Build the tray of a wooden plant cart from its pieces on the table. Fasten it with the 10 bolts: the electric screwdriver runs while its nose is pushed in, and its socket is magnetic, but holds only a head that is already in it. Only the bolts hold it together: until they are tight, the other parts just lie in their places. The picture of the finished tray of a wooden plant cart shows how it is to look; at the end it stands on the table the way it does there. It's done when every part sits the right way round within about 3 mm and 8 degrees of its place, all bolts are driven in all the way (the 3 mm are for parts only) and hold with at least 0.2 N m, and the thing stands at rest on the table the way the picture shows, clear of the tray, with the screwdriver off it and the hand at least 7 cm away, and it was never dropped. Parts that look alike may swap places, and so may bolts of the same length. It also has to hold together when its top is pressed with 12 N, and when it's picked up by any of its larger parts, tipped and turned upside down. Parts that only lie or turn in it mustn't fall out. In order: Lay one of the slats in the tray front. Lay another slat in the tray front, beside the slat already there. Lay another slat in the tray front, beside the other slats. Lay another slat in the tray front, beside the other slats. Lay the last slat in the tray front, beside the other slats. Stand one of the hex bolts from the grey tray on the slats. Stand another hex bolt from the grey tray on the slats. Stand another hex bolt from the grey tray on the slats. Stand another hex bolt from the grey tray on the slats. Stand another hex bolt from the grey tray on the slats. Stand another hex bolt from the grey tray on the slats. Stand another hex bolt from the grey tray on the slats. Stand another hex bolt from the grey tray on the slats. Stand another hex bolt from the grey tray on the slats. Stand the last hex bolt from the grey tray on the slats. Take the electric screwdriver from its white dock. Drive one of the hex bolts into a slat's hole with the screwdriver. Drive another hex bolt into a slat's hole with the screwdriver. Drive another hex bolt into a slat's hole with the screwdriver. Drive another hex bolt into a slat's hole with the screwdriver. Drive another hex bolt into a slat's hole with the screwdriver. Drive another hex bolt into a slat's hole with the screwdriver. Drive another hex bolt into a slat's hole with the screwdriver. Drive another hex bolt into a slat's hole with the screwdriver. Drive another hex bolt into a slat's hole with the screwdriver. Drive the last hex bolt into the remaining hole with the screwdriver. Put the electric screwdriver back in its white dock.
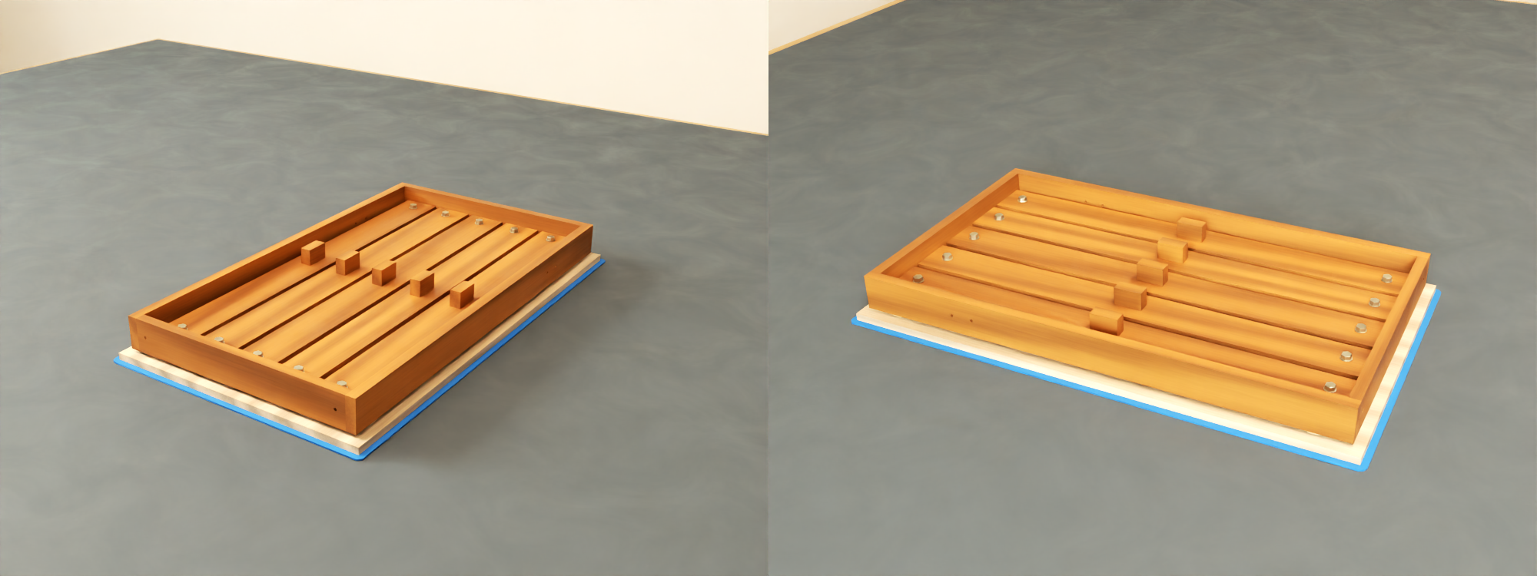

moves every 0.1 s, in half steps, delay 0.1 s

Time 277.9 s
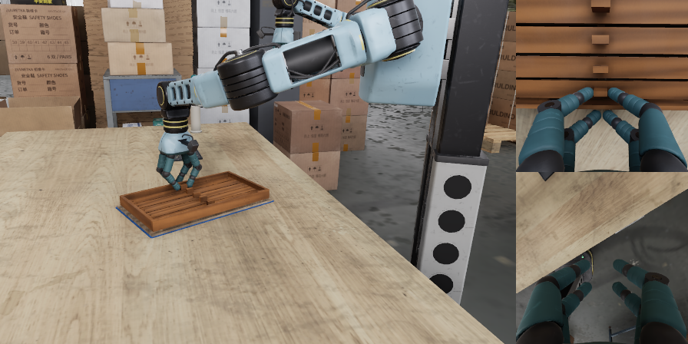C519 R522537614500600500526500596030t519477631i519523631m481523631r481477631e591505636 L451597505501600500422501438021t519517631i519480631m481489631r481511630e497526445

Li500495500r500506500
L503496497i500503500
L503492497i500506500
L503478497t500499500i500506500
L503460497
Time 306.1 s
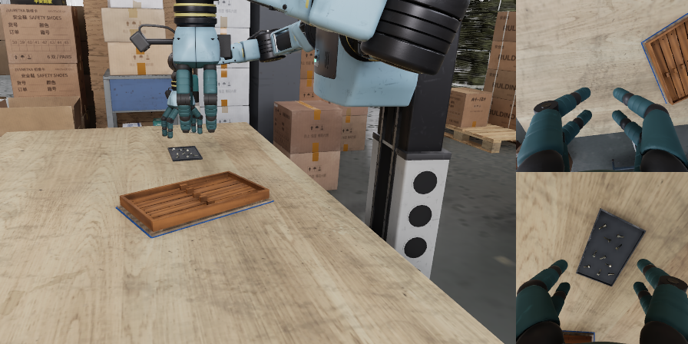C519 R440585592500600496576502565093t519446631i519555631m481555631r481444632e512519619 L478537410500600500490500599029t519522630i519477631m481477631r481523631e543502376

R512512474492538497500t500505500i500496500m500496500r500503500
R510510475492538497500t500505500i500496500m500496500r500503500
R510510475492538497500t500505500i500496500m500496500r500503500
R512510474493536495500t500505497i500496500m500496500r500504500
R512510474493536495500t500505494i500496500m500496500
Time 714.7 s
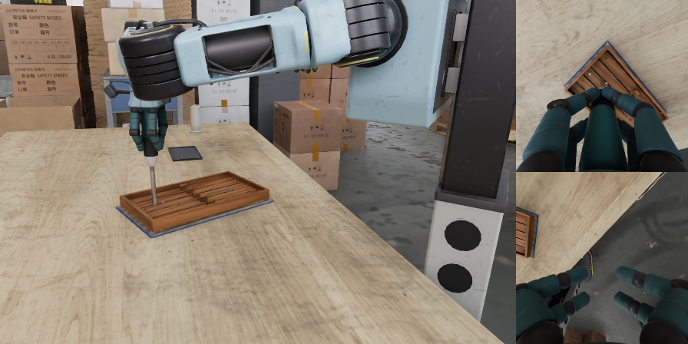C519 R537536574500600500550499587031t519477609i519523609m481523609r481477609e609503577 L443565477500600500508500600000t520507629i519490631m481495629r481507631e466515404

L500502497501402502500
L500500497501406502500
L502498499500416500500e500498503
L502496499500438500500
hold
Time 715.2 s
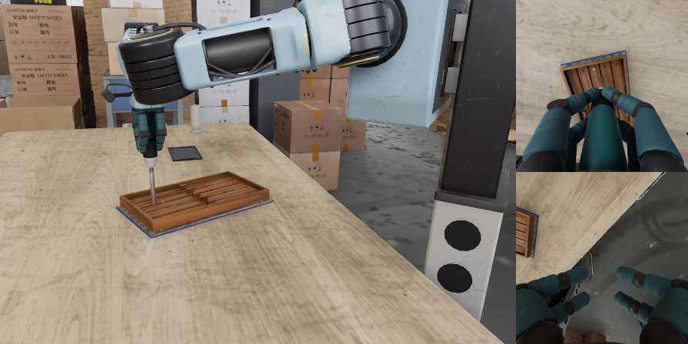C519 R537536574500600500550499587031t519477609i519523609m481523609r481477609e609503577 L442565477500600500451500587000t520507629i519490631m481495629r481507631e466516404

hold
hold
hold
hold
hold
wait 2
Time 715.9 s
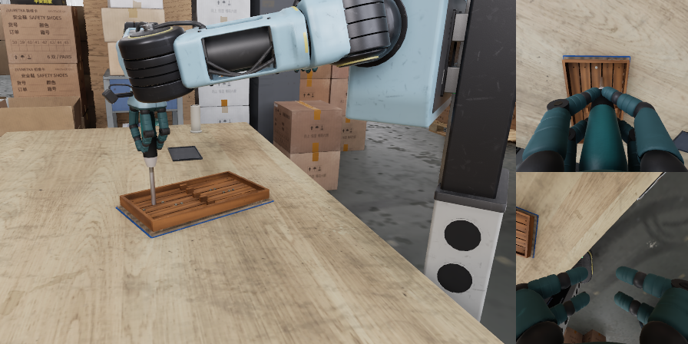C519 R537536574500600500550499587031t519477609i519523609m481523609r481477609e609503577 L442565477500600499438500578000t520507629i519490631m481495629r481507631e466516404

L503494497
L503490497
L502480499
L499468498
L489458496
L471456494
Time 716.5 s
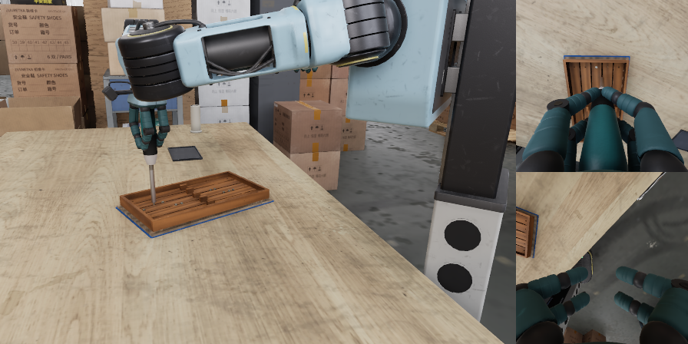C519 R537536574500600500550499587031t519477609i519523609m481523609r481477609e609503577 L442563477500600500438500578000t520507629i519490631m481495629r481507631e466515404

L460466490
L455478491
L464488492
hold
hold
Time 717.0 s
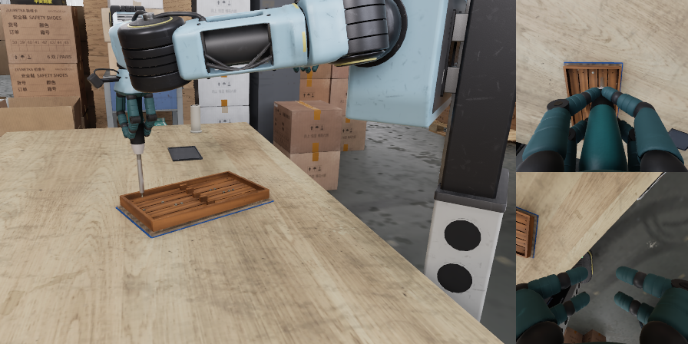C519 R536536574500600501550499587031t519477609i519523609m481523609r481477609e609503577 L435558476500600500438500578000t520507629i519490631m481495629r481507631e465512406

hold
hold
hold
hold
hold
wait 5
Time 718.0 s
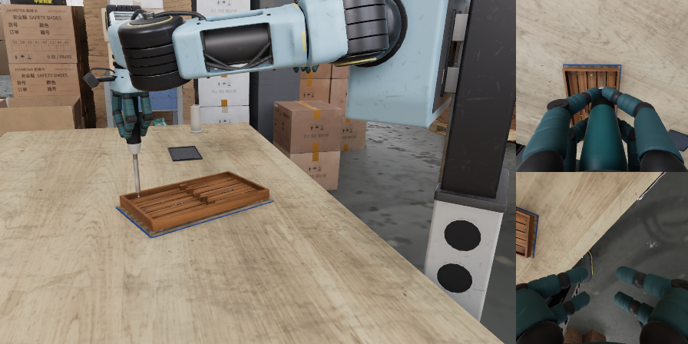C519 R537536574500600500549499587031t519477609i519523609m481523609r481477609e609503577 L434557476500600500438500578000t520507629i519490631m481495629r481507631e465512406

hold
hold
hold
hold
hold
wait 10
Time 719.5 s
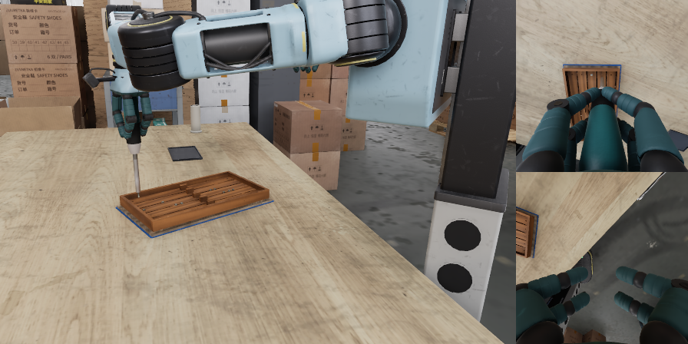C519 R537536574500600500550499587031t519477609i519523609m481523609r481477609e609503577 L434557476500600500438500578000t520507629i519490631m481495629r481507631e465512406

hold
hold
hold
hold
hold
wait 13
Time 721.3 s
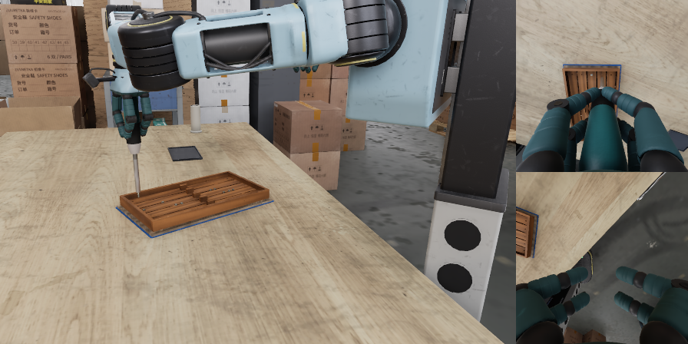C519 R537536574500600500550499587031t519477609i519523609m481523609r481477609e609503577 L434557476500600500438500578000t520507629i519490631m481495629r481507631e465512406

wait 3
L500502494
L499506493
L498512491
L499514493
L502516496
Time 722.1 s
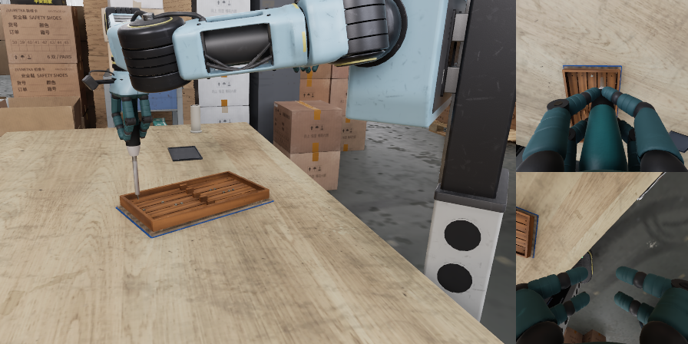C519 R537536574500600500550499587031t519477609i519523609m481523609r481477609e609503577 L433559476500600500438500578000t520507629i519490631m481495629r481507631e465512406

L503514497
L503510497
L500506497
hold
hold
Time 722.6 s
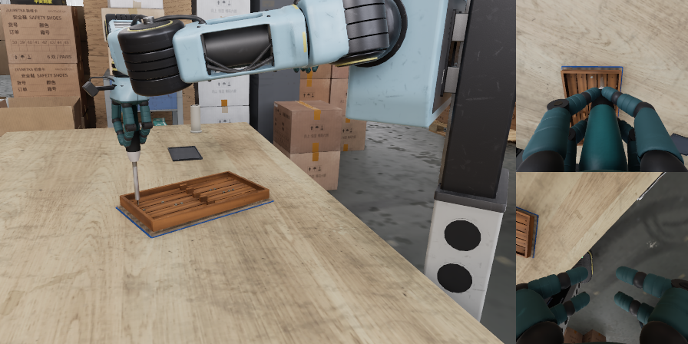C519 R537536574500600500550499587031t519477609i519523609m481523609r481477609e609503577 L433562475500600499438500578000t520507629i519490631m481495629r481507631e466513405

hold
hold
hold
hold
hold
hold
hold
hold
hold
hold
hold
hold
hold
hold
L503498497
L504498499
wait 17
L502502499
L502506499
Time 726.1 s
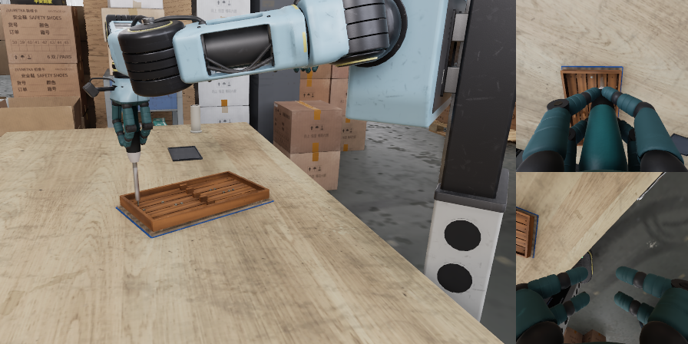C519 R537536574500600500550499587031t519477609i519523609m481523609r481477609e609503577 L434562475500600500438500578000t520507629i519490631m481495629r481507631e466514405

L503508497
L504508499
hold
hold
L502498499
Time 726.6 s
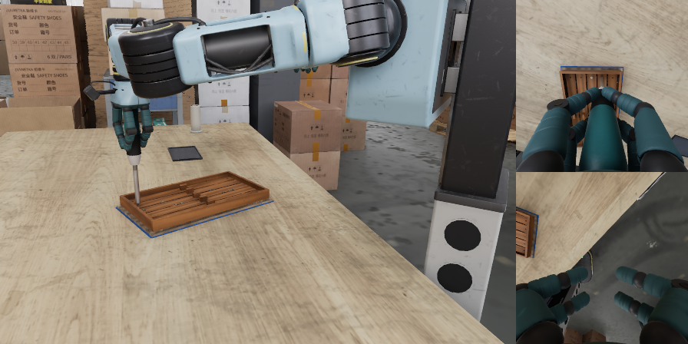C519 R536536573500600501550499587031t519477609i519523609m481523609r481477609e609503577 L434564475500600499438500578000t520507629i519490631m481495629r481507631e466514405

hold
hold
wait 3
L503500497
L503504497
L503508497
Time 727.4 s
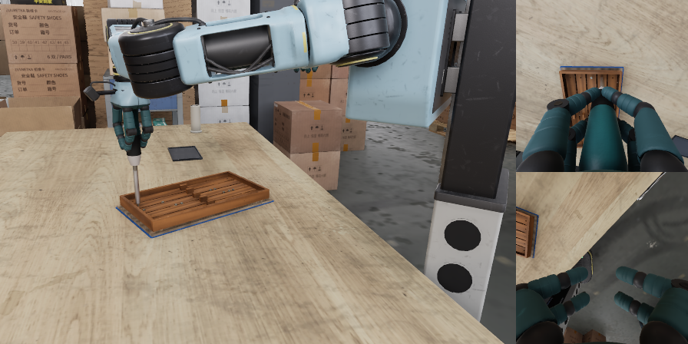C519 R537536573500600501550499587031t519477609i519523609m481523609r481477609e609503577 L434564475500600499438500578000t520507629i519490631m481495629r481507631e466514405

L502512499
L502514499
L502510499
hold
hold
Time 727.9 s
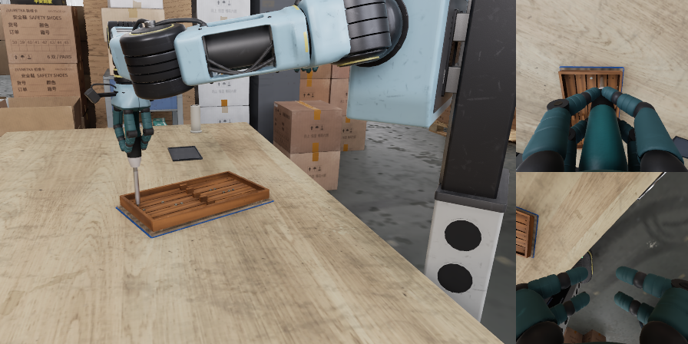C519 R537536573500600501550499587031t519477609i519523609m481523609r481477609e609503577 L434565475499600499438500578000t520507629i519490631m481495629r481507631e466515406

hold
L502508499
hold
hold
L500508497
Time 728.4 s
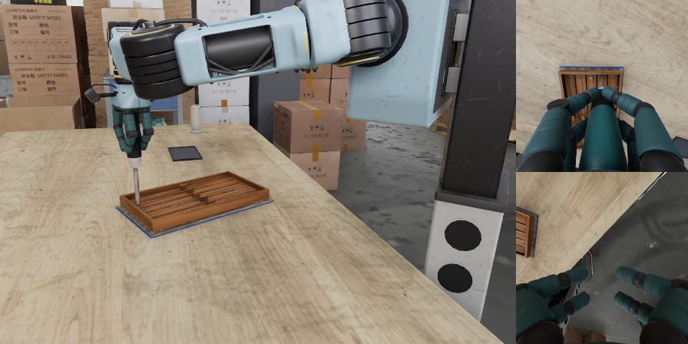C519 R537536573500600500550499587031t519477609i519523609m481523609r481477609e609503577 L434565475499600499438500578000t520507629i519490631m481495629r481507631e466515406

hold
hold
L502508499
hold
L502508499
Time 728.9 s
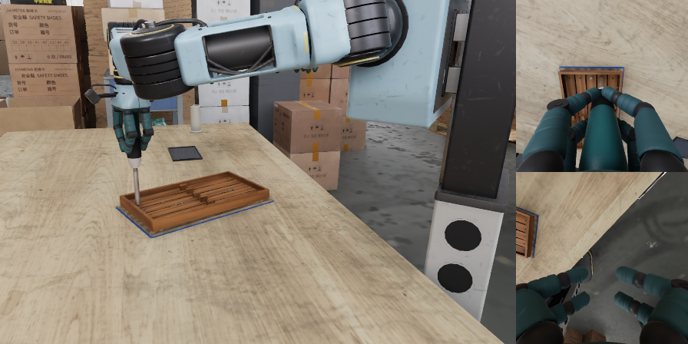C519 R537536574500600500550499587031t519477609i519523609m481523609r481477609e609503577 L434565475499600499438500578000t520507629i519490631m481495629r481507631e466515406

hold
L500508497
hold
L500508497
hold
